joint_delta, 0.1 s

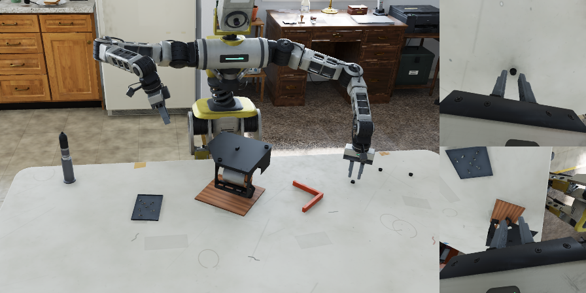R joints 131 75 -123 111 -62 82 -56, 382 -295 294, 1 34 -94, -100 4 0, 24. L joints 65 64 -87 76 -96 69 -18, 448 440 38, 0 0 -100, -52 -85 0, 24. Torso joints 424. Base. Camera 1886 -377 1037, -85 16 -49, 17 99 3

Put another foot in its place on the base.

L481487496481497476497500
